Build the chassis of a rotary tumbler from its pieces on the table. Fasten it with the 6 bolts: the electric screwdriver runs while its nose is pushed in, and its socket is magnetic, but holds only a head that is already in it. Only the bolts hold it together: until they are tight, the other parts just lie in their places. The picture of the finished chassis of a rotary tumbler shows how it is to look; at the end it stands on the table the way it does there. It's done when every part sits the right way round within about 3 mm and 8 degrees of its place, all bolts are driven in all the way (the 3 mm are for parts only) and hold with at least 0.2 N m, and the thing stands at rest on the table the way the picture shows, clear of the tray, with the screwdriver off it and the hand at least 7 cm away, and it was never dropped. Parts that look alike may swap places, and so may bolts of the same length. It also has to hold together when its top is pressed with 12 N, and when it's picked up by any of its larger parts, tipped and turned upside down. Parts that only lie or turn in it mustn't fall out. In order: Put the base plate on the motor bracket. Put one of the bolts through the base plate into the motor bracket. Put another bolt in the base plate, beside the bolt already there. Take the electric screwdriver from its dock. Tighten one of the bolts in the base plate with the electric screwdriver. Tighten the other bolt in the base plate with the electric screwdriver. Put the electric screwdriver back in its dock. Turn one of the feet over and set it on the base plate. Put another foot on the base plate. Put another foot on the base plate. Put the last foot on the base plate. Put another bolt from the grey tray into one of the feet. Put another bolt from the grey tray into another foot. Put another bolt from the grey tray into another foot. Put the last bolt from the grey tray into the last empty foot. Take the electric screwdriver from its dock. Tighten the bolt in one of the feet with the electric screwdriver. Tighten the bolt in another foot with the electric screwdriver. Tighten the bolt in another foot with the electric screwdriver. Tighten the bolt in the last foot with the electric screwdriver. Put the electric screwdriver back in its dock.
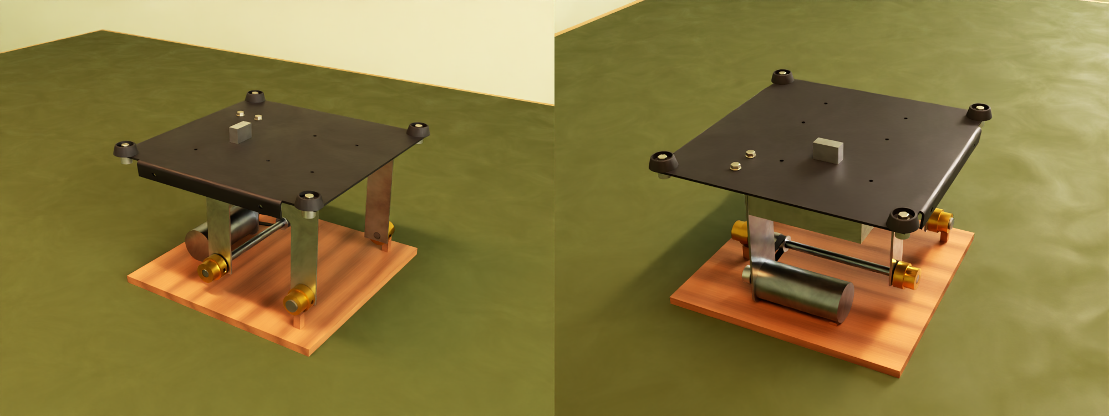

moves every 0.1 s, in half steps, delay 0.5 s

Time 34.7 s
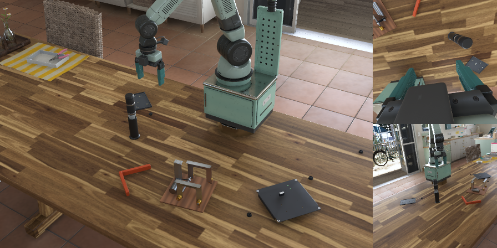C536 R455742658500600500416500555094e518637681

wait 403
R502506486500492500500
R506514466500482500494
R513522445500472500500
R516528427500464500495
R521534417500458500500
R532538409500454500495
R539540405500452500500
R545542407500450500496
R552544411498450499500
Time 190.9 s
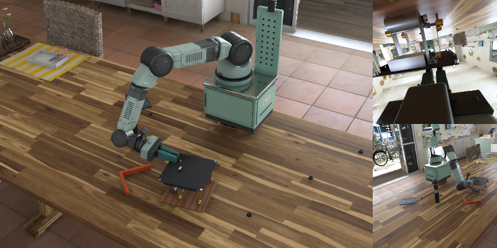C536 R480789591591518462538500592011e463712643

R486472504
R483480507
R488490507
hold
R500498500
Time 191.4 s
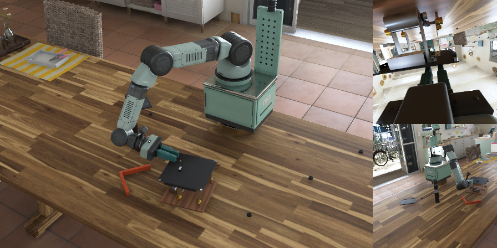C536 R480787591591518462538500592021e463712643

hold
hold
hold
hold
hold
hold
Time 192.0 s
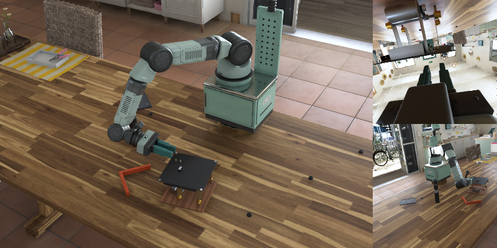C536 R477783592591518462538500592022e463709645

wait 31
R496486505501502502500
R490466512503502505503
R479450527505504512500
R469444541507506519507
R461438553511508524500
R459434561515510527505
R452434567515512532500
R449440572517512534505
R445448577521514536500
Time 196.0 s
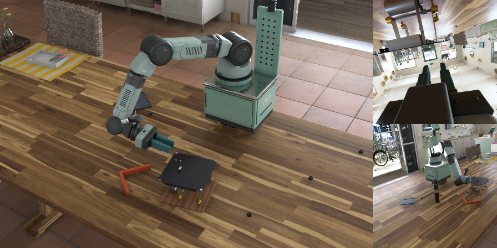C536 R475777595589523461540500592025e464700647

R443458579524514539506
R441472582526514539500
R442484589528516540506
R442494593531516541500
R444500594531516541505
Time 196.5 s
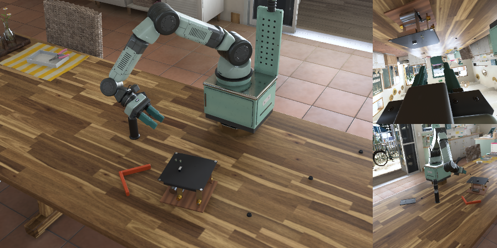C536 R463760612575551457549501587039e473673658

R445506592532516539500
R442512593533516537505
R447518584532514533500
R453520578530514530500
R461520567526510525500
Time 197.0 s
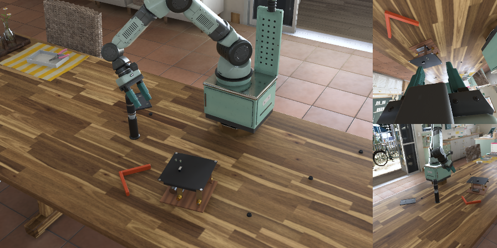C536 R447753636544583465562500579051e486656666

R468518555521508519503
R481518536515506513500
R492520520508504507500
R497516510
R499506502502500501500
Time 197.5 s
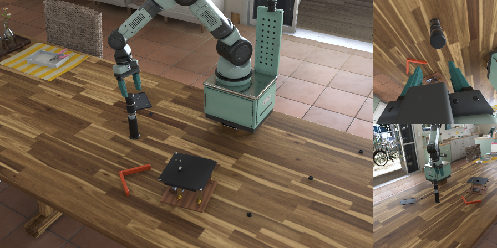C536 R433756660510599488572501569061e493651667

hold
hold
hold
hold
hold
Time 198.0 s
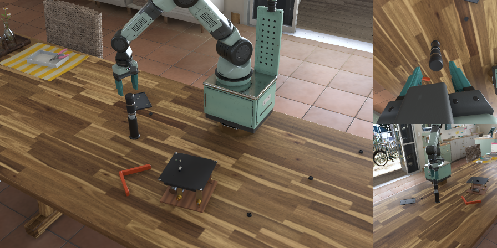C536 R428761669500600499576500565064e492652665

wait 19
R499510502500500500494
R501530502
R503552503500500500490
R504568501
R502572501500500500487
R502562499
R502548501
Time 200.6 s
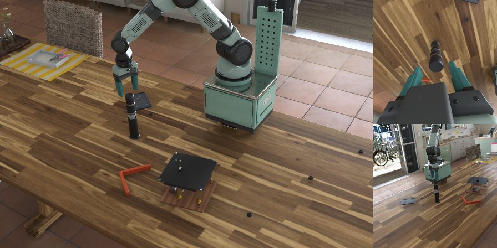C536 R428763669500600500576500565064e492652665

R502534499
R502520501
hold
R500502500500500500503
hold
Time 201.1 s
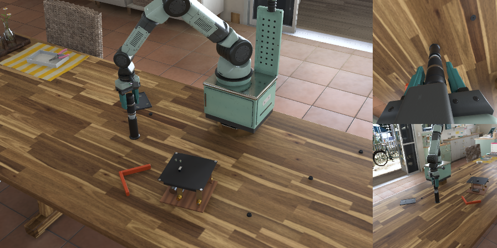C536 R429780669500600500576500566051e483660663

hold
R500498500500500500496
hold
R500500500
hold
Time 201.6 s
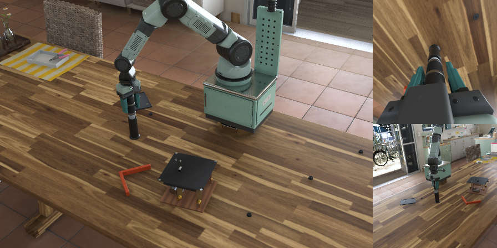C536 R429783669500600500575500566051e481662662

hold
hold
R500500500500500500460
R500500500500500500460
R500500500500500500460
R500500500500500500461
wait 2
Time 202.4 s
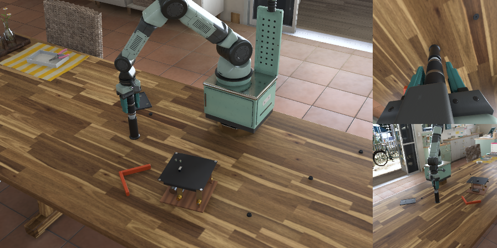C536 R429783669500600500575500566050e481662662

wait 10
R500498500
R501486502
R501470502
R499450502
R499432502
R498418501
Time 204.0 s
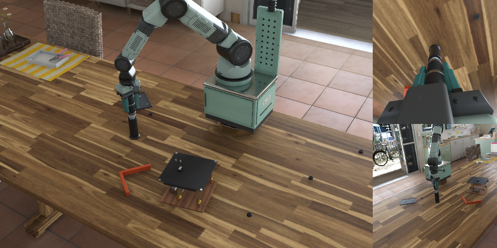C536 R429783669499600500575501566037e481662663

R498414501
R500414500
R501414496
R507420483500494500500
R516424463499484502500
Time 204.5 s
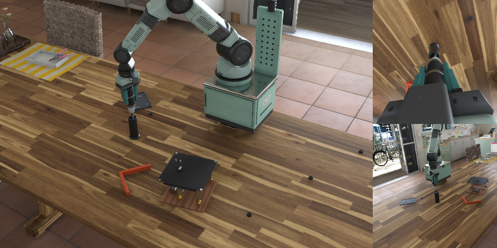C536 R429771670500600500575500566037e486657663

R529448438500472500500
R543476421500464500500
R549494417500460500500
R551496415500458500500
R555498410500456500500
